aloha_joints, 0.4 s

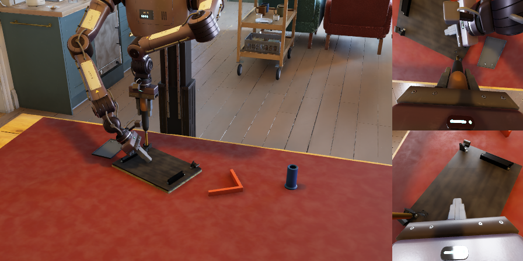R joints 52 11 -103 51 -35 20 -156, 428 64 31, -17 63 -76, 97 26 1, 0. L joints 83 15 -113 109 -68 -15 3, 332 18 190, 2 0 -100, 1 -100 0, 34. Torso joints 880. Base. Camera 1922 746 1007, -85 -27 -46, -30 95 -1
[1.454, 0.255, -1.973, 1.900, -1.191, -0.262, 0.056, 0.31, 0.914, 0.186, -1.794, 0.896, -0.612, 0.352, -2.721, 0.00, 0.880, 0.000, 0.000, 0.000]

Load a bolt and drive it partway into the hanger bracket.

[1.476, 0.262, -1.952, 1.926, -1.217, -0.243, 0.076, 0.00, 0.931, 0.224, -1.781, 0.971, -0.627, 0.314, -2.697, 0.00, 0.880, 0.000, 0.000, 0.000]
